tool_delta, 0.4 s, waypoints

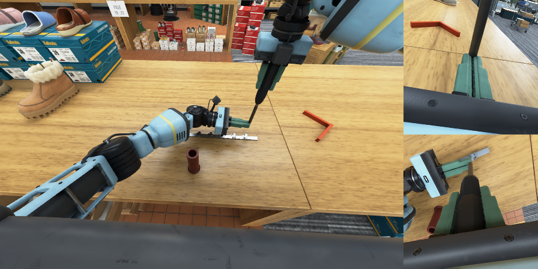R 187 234 362, -1 100 -3, 98 1 -22, 27. L 177 409 362, 99 4 -17, -17 0 -99, 1. Base. Camera 1259, 0 80 60, 100 0 0

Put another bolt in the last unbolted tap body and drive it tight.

R501500499500501500473 L500500500500500500499 B500500500
